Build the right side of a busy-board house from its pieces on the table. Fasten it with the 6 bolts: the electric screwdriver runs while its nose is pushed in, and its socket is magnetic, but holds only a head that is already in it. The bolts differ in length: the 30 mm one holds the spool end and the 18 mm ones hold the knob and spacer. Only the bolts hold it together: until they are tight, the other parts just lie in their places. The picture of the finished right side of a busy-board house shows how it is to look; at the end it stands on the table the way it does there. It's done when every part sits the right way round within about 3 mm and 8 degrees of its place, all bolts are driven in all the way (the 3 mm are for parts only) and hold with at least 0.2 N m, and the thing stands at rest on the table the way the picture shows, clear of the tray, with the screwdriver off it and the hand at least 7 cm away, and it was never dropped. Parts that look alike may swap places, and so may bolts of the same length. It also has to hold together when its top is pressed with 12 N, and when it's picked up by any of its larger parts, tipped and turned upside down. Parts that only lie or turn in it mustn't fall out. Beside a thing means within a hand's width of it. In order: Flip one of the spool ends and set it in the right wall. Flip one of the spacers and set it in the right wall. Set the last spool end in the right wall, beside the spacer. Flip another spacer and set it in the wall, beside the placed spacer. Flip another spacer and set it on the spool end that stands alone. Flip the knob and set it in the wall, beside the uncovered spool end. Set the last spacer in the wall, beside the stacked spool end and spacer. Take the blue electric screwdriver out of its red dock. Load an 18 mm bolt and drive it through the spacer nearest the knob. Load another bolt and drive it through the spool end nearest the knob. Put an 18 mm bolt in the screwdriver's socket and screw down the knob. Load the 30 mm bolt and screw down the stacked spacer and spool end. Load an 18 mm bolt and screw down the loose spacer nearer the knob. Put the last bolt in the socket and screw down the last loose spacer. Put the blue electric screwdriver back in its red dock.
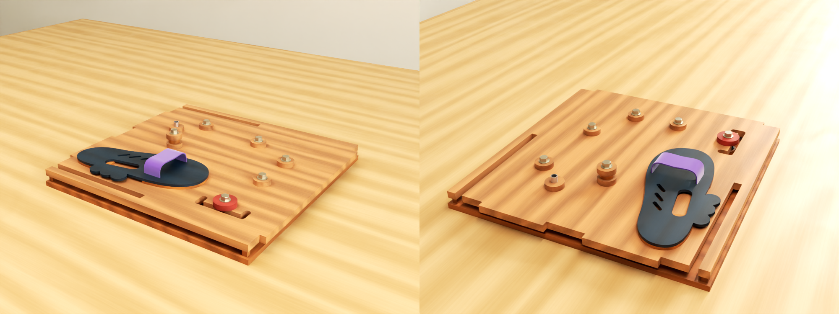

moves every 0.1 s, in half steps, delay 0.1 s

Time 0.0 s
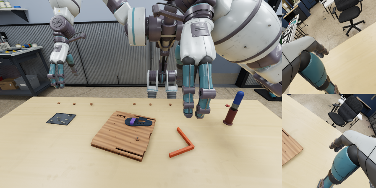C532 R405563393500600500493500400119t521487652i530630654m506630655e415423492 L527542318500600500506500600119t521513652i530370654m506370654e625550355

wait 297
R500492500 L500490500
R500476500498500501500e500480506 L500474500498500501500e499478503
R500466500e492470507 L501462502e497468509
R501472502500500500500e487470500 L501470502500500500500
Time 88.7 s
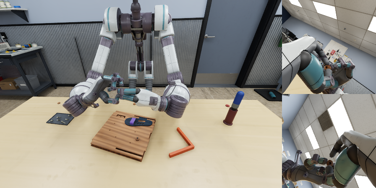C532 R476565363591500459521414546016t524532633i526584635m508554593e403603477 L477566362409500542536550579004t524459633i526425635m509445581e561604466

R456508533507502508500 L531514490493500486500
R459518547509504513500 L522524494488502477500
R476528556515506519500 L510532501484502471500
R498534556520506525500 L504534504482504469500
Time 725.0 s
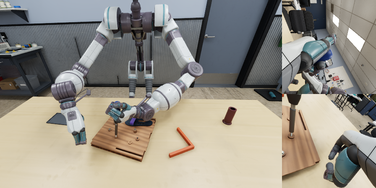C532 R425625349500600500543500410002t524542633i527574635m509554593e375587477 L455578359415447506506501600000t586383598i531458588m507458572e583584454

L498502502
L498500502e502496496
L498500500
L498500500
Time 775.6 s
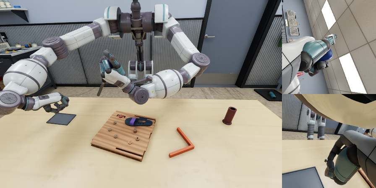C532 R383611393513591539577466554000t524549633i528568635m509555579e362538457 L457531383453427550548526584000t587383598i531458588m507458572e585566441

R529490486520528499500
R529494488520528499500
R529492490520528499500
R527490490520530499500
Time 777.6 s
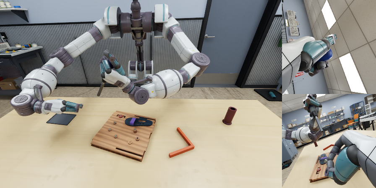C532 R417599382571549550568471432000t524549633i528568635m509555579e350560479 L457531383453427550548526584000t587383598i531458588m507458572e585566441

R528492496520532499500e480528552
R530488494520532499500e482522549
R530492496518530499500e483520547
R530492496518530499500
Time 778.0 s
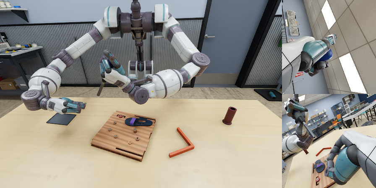C532 R424597380582541540550482415000t524549633i528568635m509555579e347565489 L457531383453427550548526584000t587383598i531458588m507458572e585566442

R530490494520530501500
R530492494520530501500
R532492496518530499500
R532490496518530501500
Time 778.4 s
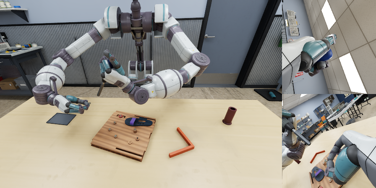C532 R431595378589536528531496405000t524549633i528567635m509555579e342563496 L457531383453427550548526584000t587383598i531458588m507458572e585566441

R532488496520530501500
R530484494518528501500
R532474498512520501500
R534460500508514501500
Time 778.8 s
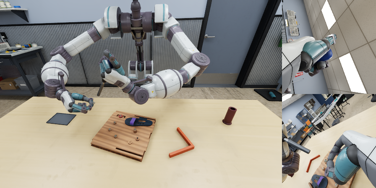C532 R437592376594532514511510401000t524549633i528567635m509555579e338556497 L457531383453427550548526584000t587383598i531458588m507458572e585566442

R530458500
R520464499500502500500
R510480499
R502492500
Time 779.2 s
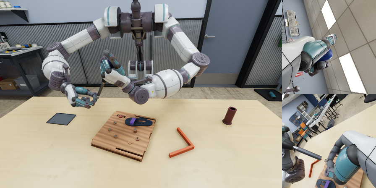C532 R443584375594532510506513401000t524549633i528567635m509555579e336551496 L457531383453427550548526584000t587383598i531458588m507458572e585566441

hold
hold
hold
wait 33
Ri501494496
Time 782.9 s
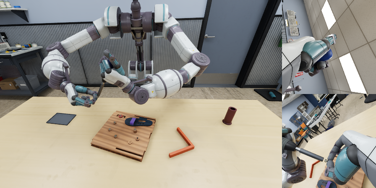C532 R443583375594532510507513401000t524549633i528567635m509555579e336551496 L457531383453427550548526584000t587383598i531458588m507458572e585566441

R502500500t501508496i502490493m500500501
R502500500500500498500t501513494i503486490
R502500500500500496500
R500500500500500496500i503485490
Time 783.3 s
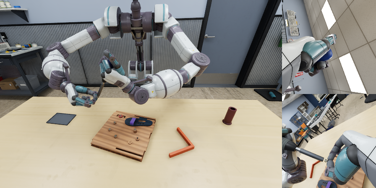C532 R443584375595531510507512401000t524550633i528568635m509555579e336552496 L457531383453427550548526584000t587383598i531458588m507458572e585566441

R500498500500500496500m500500499
R500498500500500496500
R500500500500500496500e500500500
R500498500
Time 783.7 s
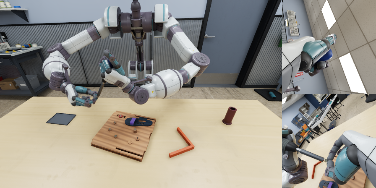C532 R444583375595528510507512401000t524550633i529568635m509555579e337553496 L457531383453427550548526584000t587383598i531458588m507458572e585566441

R500498500500502496500
hold
R502498502502500496500
R502496500
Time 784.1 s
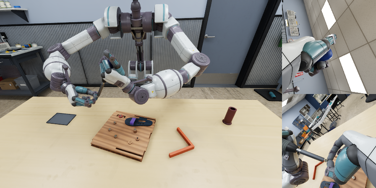C532 R444583375596526510507512401000t524550633i529568635m509555579e337554496 L457531383453427550548526584000t587383598i531458588m507458572e585566441

R502498500
R502496500
Rt502512494
hold
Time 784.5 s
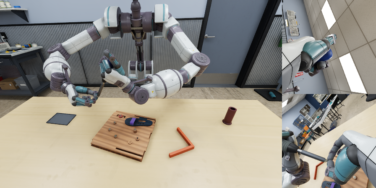C532 R444582375596525510507512401000t524550633i529568635m509555579e337554496 L457531383453427550548526584000t587383598i531458588m507458572e585566441

R500498500
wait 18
Rt503512494
hold
hold
hold
Ri503485489
hold
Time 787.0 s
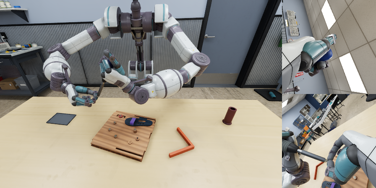C532 R444582375596525510507512401000t524550633i528568635m509555579e337554496 L457531383453427550548526584000t587383598i531458588m507458572e585566441

hold
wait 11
R502498500t503512495
R504498498
R506496498
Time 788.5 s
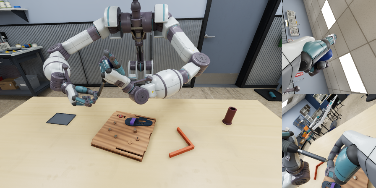C532 R444582375596525510507512401000t524550633i527568635m509555579e337554496 L457531383453428550548526584000t587383598i531458588m507458572e585566441

R506496498
R508494499
R508492499
R508492499
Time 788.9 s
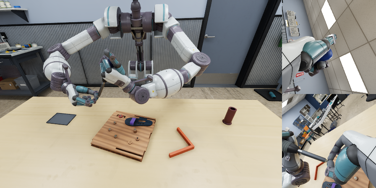C532 R445581375596525510507512401000t524550633i527568635m509555579e337554495 L457531383452428550548526584000t587383598i531458588m507458572e585566441

R508492499
hold
hold
hold
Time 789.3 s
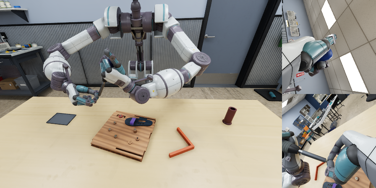C532 R446581374596525510507513401000t524550633i527567635m509555579e338554495 L457531383451429550548526584000t587383598i531458588m507458572e585565441

R502498502
hold
hold
hold
hold
hold
Ri504484488
hold
hold
hold
hold
hold
hold
hold
hold
hold
hold
Rt502511495
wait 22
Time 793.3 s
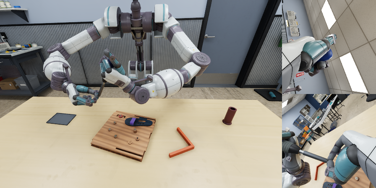C532 R446581375596525510507512401000t524550633i527567635m509555579e337554495 L457531383452428550548526584000t587383598i531458588m507458572e585566441

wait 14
R500500502
R496502502
R496504502
R496504502t501509496i503487490
R496504502t500503499i501495497
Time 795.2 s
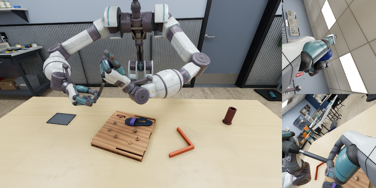C532 R445581375596525510507512401000t524550633i528567635m509555579e337554496 L457531383452428550548526584000t587383598i531458588m507458572e585566441

Rt500499500i500501500
hold
Rt500499500i500501500
Rt500498500i500502500
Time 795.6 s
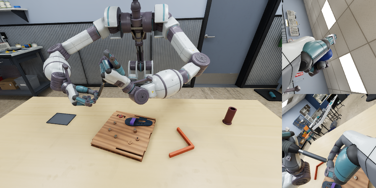C532 R445582375596525510507512401000t524549633i528568635m509555579e337554496 L457531383453427550548526584000t587383598i531458588m507458572e585566441

Rt500497500i500503500
Rt500492500i499506500m500499504
Rt500490500i499508500m500499508
Rt500493500i499507500m500498509
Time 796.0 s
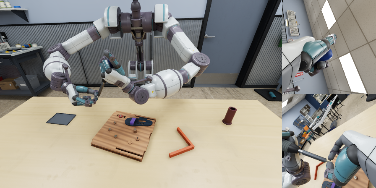C532 R445582375596525510507512401003t524541633i527575635m509554583e337554496 L457531383453427550548526584000t587383598i531458588m507458572e585566441

Rm500500508
Rm500500506
R498500500
R484500499
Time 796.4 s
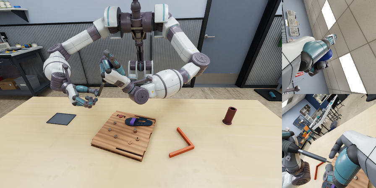C532 R445582375596525510507512401008t524538633i526579635m509554592e337554496 L457531383453427550548526584000t587383598i531458588m507458572e585566441

R468502496t500503500i500499500m500501501
R459508487496496504500t500504500i500496500
R462514477491490511500t500504499i500497499 L500500500
R482518467487486519500t501508497i501493497m500500496 L507512489502496496500
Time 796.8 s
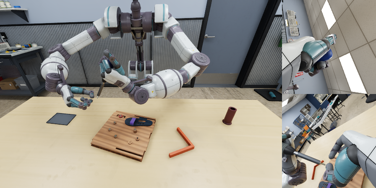C532 R437584373595529512510509401003t524541633i526576635m509555593e338555496 L457531383453427550548526584000t587383598i531458588m507458572e585566442

R503522462486484523500t501513494i502489494 L514526477503490492500
R515522461484482525500t501513494i502488494m500500496 L523542462505482488500
R517522463484482525500t499494503i499504503m499500503e530494444 L531556452505476484500
R515520463484482525500m500500503 L536564445507472479500
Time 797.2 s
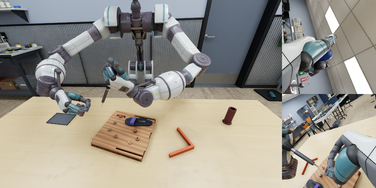C532 R438590364586547520522501402000t525550630i528568631m509554589e344556485 L461540375441430541540519590000t587383598i531458588m507458572e589568444

R513520463484482525500m500500503 L536566443508472477500
R514522465482482525500m500500502 L536566441508470477500
R514522465482482525500 L538566439509470479500
R517524465484484525500 L534568443509472479500e518514521
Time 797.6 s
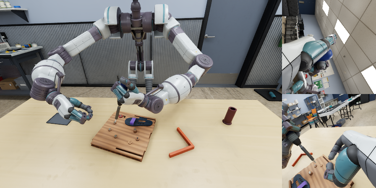C532 R440595357573564524536494407001t524542633i527574635m509554593e352555474 L469556361424439522521508597000t587383598i531458588m507458572e594572450

R517522463484484525500 L530566446509472479500
R517522465484482525500 L523564460507478483500
R518522465482482525500e539482453 L512560477505486490500
R516520465482482525500 L505548488
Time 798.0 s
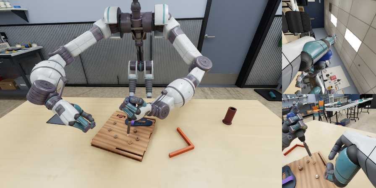C532 R444601349556579523550490414002t524542633i527574635m509554593e361552463 L474571351416447507507502600000t587383598i531458588m507458572e594576453

R514522465484482525500 L502538496
R514524465484482525500 L498524500
R515524463482484525500 L496512500
R518522465482484525500 L498502500500500498500
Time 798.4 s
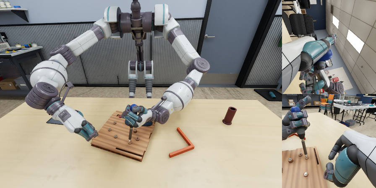C532 R446607341538591519563490423002t524542633i527574635m509554593e370550454 L474576350415447506506501600000t587383598i531458588m507458572e592578453

R518524465482482525500 L500500502
R518526465482482525500
R518528467484482525500
R518526467484482525500
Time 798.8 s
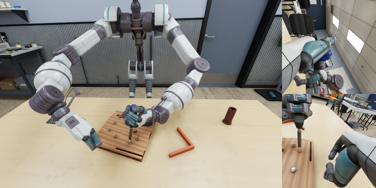C532 R449613333518598511574494433002t524542633i527574635m509554593e381548447 L474577350415447506506501600000t587383598i531458588m507458572e592578453

R518526467482484525500e544484471 L500498500500500498500
R516530471484484523500
R512530475485486519500
R509536487493492511500
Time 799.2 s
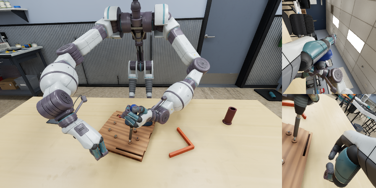C532 R451620325501600501582499443002t524542633i527574635m509554593e391546441 L474577350415448506506501600000t587383598i531458588m507458572e592577453

R502536496496498504500
R498520498
R500506500
hold
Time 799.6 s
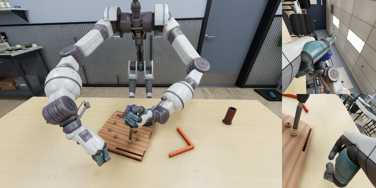C532 R451624325500600500583500444002t524542633i527574635m509554593e393549441 L474577350415448506506501600000t587383598i531458588m507458572e592577453

hold
hold
hold
hold
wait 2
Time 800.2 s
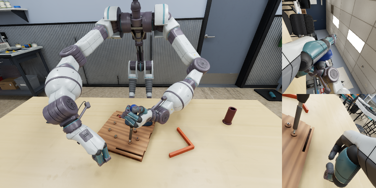C532 R451625325500600499583500444002t524542633i527574635m509554593e393549441 L474577350415448506506501600000t587383598i531458588m507458572e592577453

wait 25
L498500500
hold
L498502500
L500502500
hold
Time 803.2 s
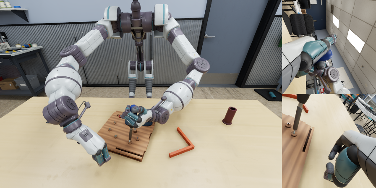C532 R451625325500600499583500444002t524542633i527574635m509554593e393549441 L473577350415448506506501600000t587383598i531458588m507458572e592577453

L500500500
L502502500
hold
L502500500
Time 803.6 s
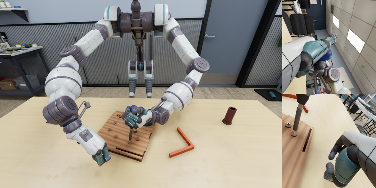C532 R451625325500600499583500444002t524542633i527574635m509554593e393549441 L474578350415448506506501600000t587383598i531458588m507458572e592577453

hold
L502498500
L504498500
hold
L502500502
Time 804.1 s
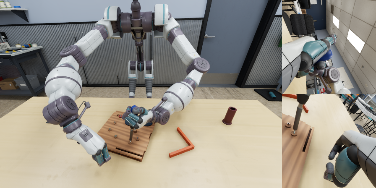C532 R451625325500600499583500444002t524542633i527574635m509554593e393549441 L475578350415448506506501600000t587383598i531458588m507458572e592577453

hold
L500500500
hold
L496500500
L496502500
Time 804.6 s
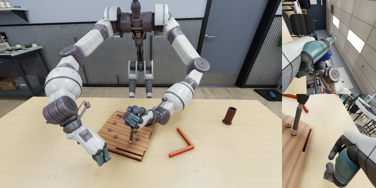C532 R451625325500600499583500444002t524542633i527574635m509554593e393549441 L475578350415448506506501600000t587383598i531458588m507458572e592577453

L498504500
L500504500
hold
L498500500
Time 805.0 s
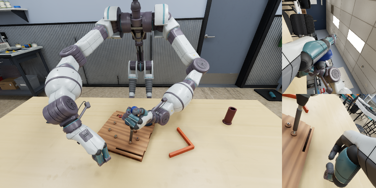C532 R451625325499600499583500444002t524542633i527574635m509554593e393549441 L474579350415448506506501600000t587383598i531458588m507458572e592578453

hold
hold
hold
hold
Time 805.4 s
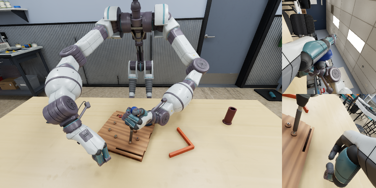C532 R451625325500600499583500444002t524542633i527574635m509554593e393549441 L474579350415448506506501600000t587383598i531458588m507458572e591578453

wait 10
L500500500
L500504500
L498506500
hold
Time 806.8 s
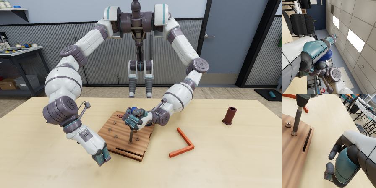C532 R451625325499600499583500444002t524542633i527574635m509554593e393549441 L474580350415448506506501600000t587383598i531458588m507458572e591578453

L500500500
L500500502
L500500502
L502500500
hold
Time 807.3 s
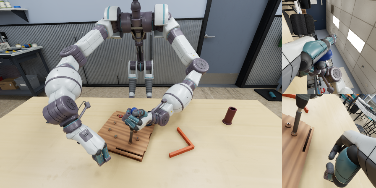C532 R451625325500600499583500444002t524542633i527574635m509554593e393549441 L474580350415448506506501600000t587383598i531458588m507458572e591578453

L502498500
L504500500
hold
L500500500500500496500
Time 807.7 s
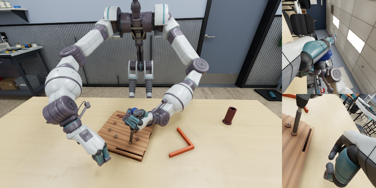C532 R451625325500600499583500444002t524542633i527574635m509554593e393549441 L475580350415447506506501600000t587383598i531458588m507458572e591578453

L494500500500500494500
L490500501499500492500
L490502503499500492500
L492502503499500492500
